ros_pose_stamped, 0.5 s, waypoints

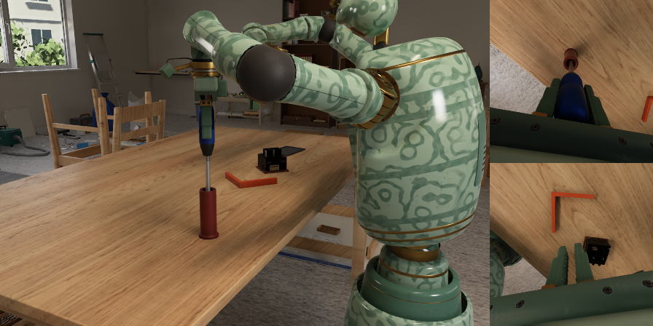R 524 -103 249, 0 0 -100, 91 -42 0, 11. L 430 353 248, 1 0 -100, 50 -87 0, 34. Base. Camera -70 1199 427, 42 -87 -25, -90 -43 0
right_pose: {position: {x: 0.5238, y: -0.1034, z: 0.2487}, orientation: {x: -0.843, y: -0.538, z: 0.002, w: 0.000}}
right_gripper: {position: 0.0115}
left_pose: {position: {x: 0.4300, y: 0.3531, z: 0.2483}, orientation: {x: -0.966, y: -0.258, z: -0.004, w: 0.001}}
left_gripper: {position: 0.0344}
base: {forward: 0.0000, left: 0.0000, turn_left: 0.000}

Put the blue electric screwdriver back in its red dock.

right_pose: {position: {x: 0.5243, y: -0.1035, z: 0.2488}, orientation: {x: -0.843, y: -0.538, z: 0.002, w: 0.001}}
left_pose: {position: {x: 0.4300, y: 0.3531, z: 0.1883}, orientation: {x: -0.966, y: -0.258, z: -0.003, w: -0.002}}
left_gripper: {position: 0.0001}
base: {forward: 0.0000, left: 0.0005, turn_left: 0.000}
